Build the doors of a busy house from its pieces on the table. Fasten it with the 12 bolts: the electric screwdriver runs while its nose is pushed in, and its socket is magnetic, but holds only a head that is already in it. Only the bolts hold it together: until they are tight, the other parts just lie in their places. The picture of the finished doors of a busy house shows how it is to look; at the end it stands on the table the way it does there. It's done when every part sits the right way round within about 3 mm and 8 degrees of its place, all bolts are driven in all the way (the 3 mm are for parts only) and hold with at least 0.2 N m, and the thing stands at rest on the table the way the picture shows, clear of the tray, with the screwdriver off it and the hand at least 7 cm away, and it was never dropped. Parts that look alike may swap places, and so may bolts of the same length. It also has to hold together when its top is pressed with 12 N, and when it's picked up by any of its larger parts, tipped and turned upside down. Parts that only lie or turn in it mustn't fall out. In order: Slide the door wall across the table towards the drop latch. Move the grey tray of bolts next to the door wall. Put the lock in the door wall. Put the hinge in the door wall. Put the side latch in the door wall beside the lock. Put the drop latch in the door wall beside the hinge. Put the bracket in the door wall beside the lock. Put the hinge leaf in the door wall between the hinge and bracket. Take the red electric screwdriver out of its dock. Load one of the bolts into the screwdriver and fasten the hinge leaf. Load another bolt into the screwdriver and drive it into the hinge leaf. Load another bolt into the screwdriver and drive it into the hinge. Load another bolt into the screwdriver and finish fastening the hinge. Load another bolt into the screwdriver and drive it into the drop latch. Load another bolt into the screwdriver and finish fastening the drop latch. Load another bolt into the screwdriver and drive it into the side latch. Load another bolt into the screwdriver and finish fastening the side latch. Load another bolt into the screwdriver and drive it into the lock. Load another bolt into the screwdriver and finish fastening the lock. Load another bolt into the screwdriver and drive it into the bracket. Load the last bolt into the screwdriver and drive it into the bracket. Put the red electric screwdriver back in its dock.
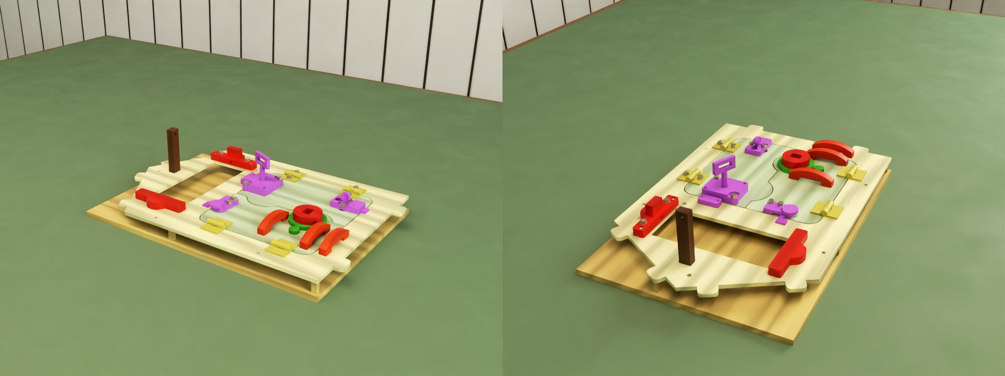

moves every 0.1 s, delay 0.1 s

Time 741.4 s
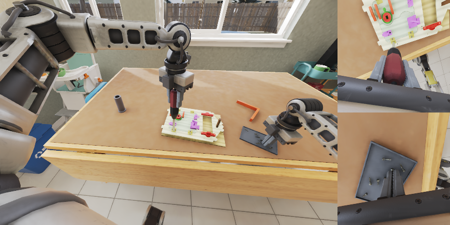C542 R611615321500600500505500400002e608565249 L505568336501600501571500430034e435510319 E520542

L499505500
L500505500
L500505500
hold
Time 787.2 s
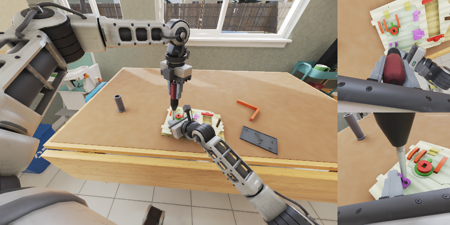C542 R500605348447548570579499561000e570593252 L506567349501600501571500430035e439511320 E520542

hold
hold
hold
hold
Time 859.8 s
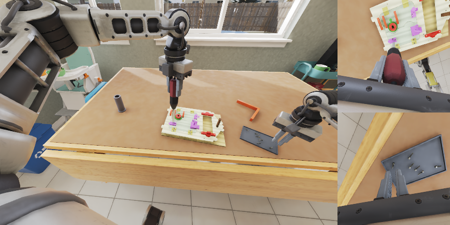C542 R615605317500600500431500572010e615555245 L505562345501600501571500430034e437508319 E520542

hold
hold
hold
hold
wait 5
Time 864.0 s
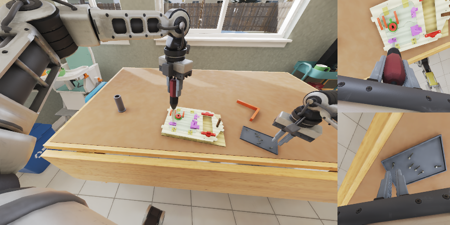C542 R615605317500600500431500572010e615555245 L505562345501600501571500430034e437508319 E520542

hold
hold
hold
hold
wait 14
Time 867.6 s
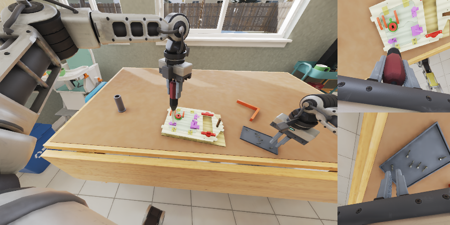C542 R615609317500600500452500588010e615557245 L505564345501600501571500430034e437509319 E520542

R501506500500512500500 L500500500
R500507500500508500500 L500501499
R500508500500505500500 L500502499
R500508500
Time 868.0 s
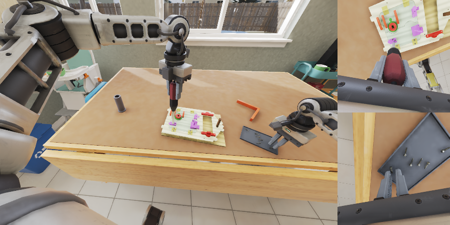C542 R615612317500600500467500594010e614558245 L505565345501600501571500430034e437509319 E520542

R500508500
R500505500500500500500
hold
hold
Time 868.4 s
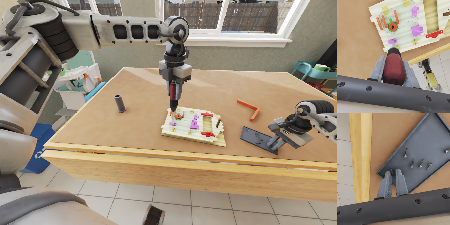C542 R615614317500600500468500595010e614559245 L505566345501600501571500430034e437510320 E520542

hold
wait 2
R500502500500500500490
hold
L500500500
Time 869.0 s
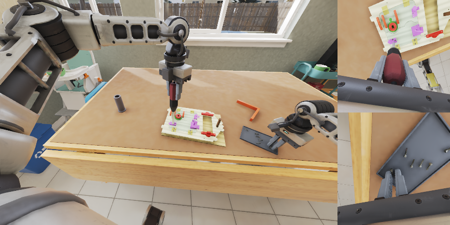C542 R615614317500600500468500595002e614559245 L505566345501600501571500430034e437510319 E520542

L500502500
L500503500
L500503500
L500504500
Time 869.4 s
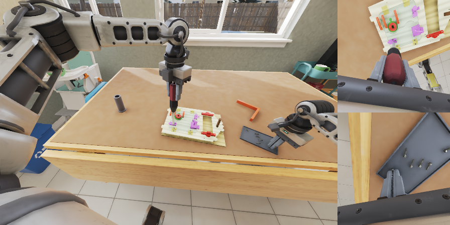C542 R615614318500600500468500595002e614559245 L505566345501600501571500430034e437510320 E520542

L500505500
L500506500
L500506500
hold
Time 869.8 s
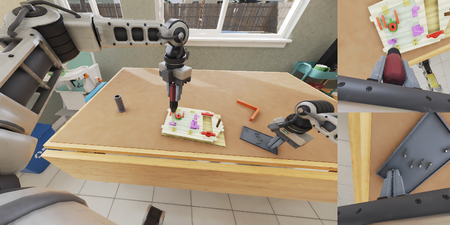C542 R615614318500600500468500595002e614559246 L505567345501600501571500430034e437510320 E520542

L500505500
hold
hold
hold
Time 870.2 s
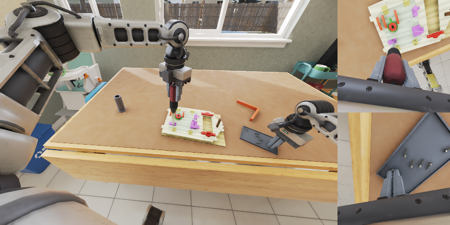C542 R615614318500600500468500595002e614559246 L505567345501600501571500430034e437511320 E520542

hold
hold
L500504500499500500500
hold
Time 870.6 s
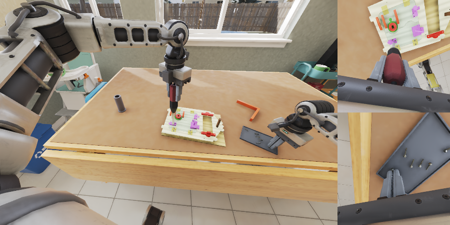C542 R615614318500600500468500595002e614559246 L505567346501600501571500430034e437511320 E520542

hold
L500506500
L500504500
hold
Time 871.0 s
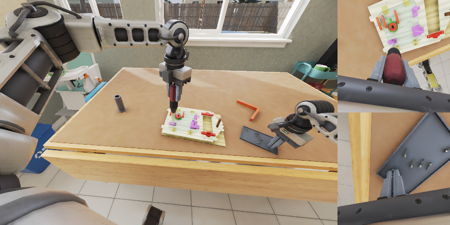C542 R615614318500600500468500595002e614559246 L505568346501600501571500430034e437511320 E520542

L500505499
L500504500
hold
L500504500
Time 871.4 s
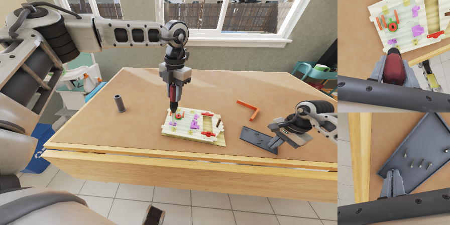C542 R615614318500600500468500595002e614559246 L505567346501600501571500430034e437511320 E520542

hold
hold
hold
hold
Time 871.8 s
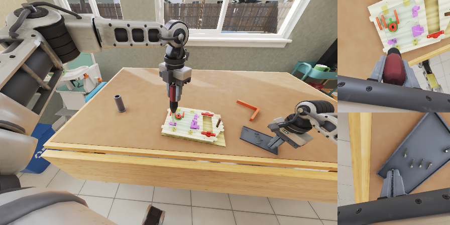C542 R615614318500600500468500595002e614559246 L505568346501600501571500430034e437511320 E520542

hold
hold
R500494500
R501484500
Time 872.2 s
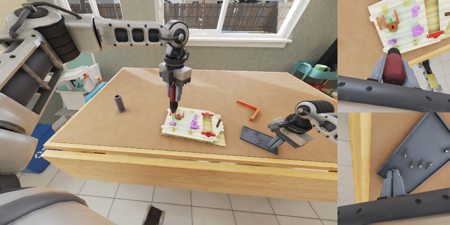C542 R615614317500600500468500595002e614559246 L505568346501600501571500430034e437511320 E520542

R495474502501501501500 L500504500
R486469504501503503500e500495504
R476467507501505506500
R467468509501506508500 L500504499
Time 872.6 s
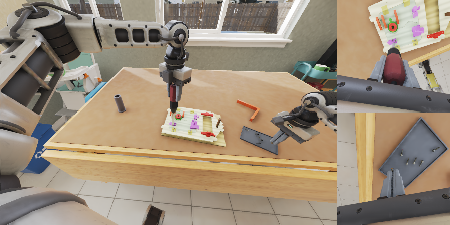C542 R612604318498600501470498595002e614557246 L505568346501600501571500430034e437511320 E520542

R462469510502507508500
R461472510502507509500 L499505500
R458476510502508510500
R455481510501508510500 L500505500
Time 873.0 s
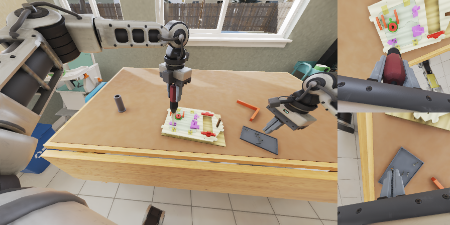C542 R597591322486599505481492598002e612555251 L505568346501600501571500430034e437511320 E520542

R452487511501508511500
R450492512502509512500
R449496512501509512500
R450498512501509512500 L500505500
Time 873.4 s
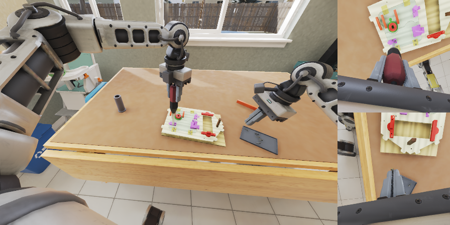C542 R576584327472595510495488599002e608557256 L505568346501600501571500430034e437511320 E520542

R450499513500509512500e481515512
R450500513500509512500 L500505500
R451503512500508512500 L500505500
R453506512500508512500 L500506500
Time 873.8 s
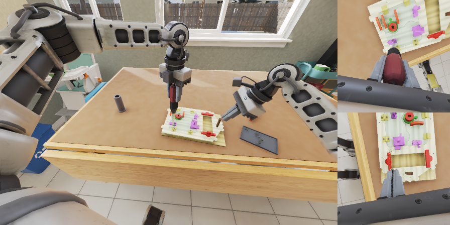C542 R551584333455588516512489599002e598564262 L505568346501600501571500430034e437511320 E520542

R454512512499508512500
R455519512499507512500
R458523511499507511500
R462526509499506510500 L499506499
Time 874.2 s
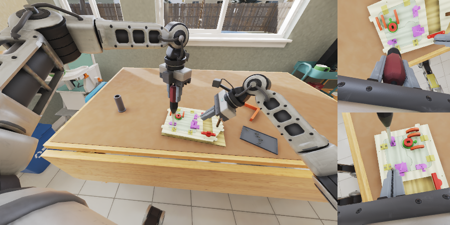C542 R533588337443580519524493597002e591569264 L505568346501600501571500430034e437511320 E520542

R467526507499505508500e478519498
R472524506499504507500
R480521505499503505500
R488519504500502503500
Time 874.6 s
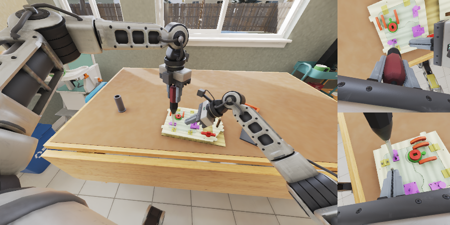C542 R519599341435573523532499595002e582577264 L505569346501600501571500430034e437511320 E520542

R495516502
R498514500
R500510500
R500507500
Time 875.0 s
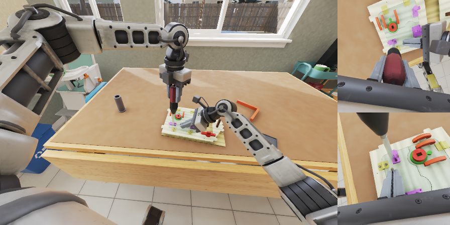C542 R515607342433571524533500594002e579580263 L505569346501600501571500430034e437511320 E520542

R500504501
hold
R501504500
hold
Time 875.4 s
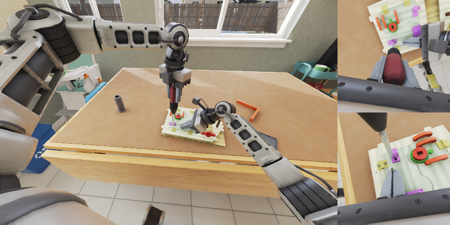C542 R515608342433570524533500594002e579581263 L505569346501600501571500430034e437511320 E520542

hold
hold
hold
hold
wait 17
